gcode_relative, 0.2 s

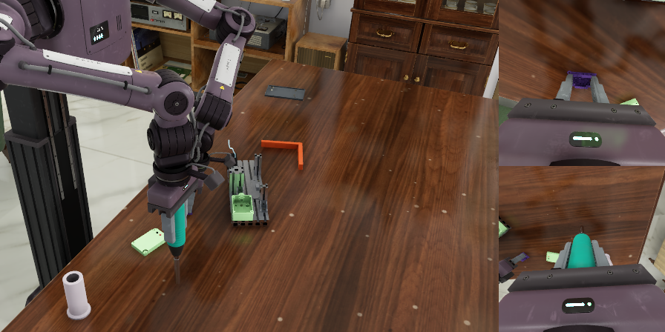R 457 -301 210, 0 0 -100, -2 -100 0, 36. L 327 9 19, -15 -7 -99, 43 -90 0, 33. Base. Camera 842 -1000 873, -27 79 -54, 94 35 4

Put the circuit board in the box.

T1 G91 G1 X0.0 Y0.0 Z0.0 A0.0 B0.0 C0.0 S26.2
T2 G91 G1 X0.0 Y0.0 Z0.0 A0.0 B0.0 C0.0 S0.1
